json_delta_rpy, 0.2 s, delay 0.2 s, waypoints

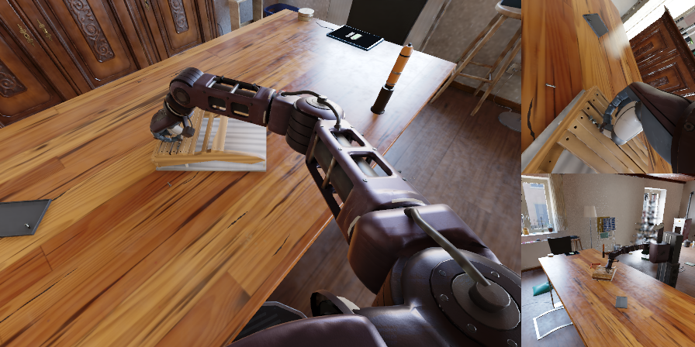R 621 6 72, 18 -9 -98, 41 91 -1, 0, tips 14 34 90, 16 45 91, 6 36 57, -8 35 51, -18 34 46. Base. Head -24 53. Camera 119 -32 516, 55 -24 -80, -41 -91 0

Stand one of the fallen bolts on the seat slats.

{"arm": {"position": {"x": -0.7, "y": -0.5, "z": -1.8}, "rotation": {"roll": 0.1, "pitch": 0.4, "yaw": -0.5}, "thumb": {"thumb_x": 0.4, "thumb_y": 1.5, "thumb_z": -1.1}, "index": {"index_x": 0.0, "index_y": -2.0, "index_z": -1.2}, "middle": {"middle_x": 0.0, "middle_y": 0.0, "middle_z": 0.1}, "ring": {"ring_x": 0.0, "ring_y": 0.0, "ring_z": -1.0}, "little": {"little_x": 0.3, "little_y": 0.0, "little_z": -0.9}}, "base": {"forward": 0.0, "left": 0.1, "turn_left": -0.1}}
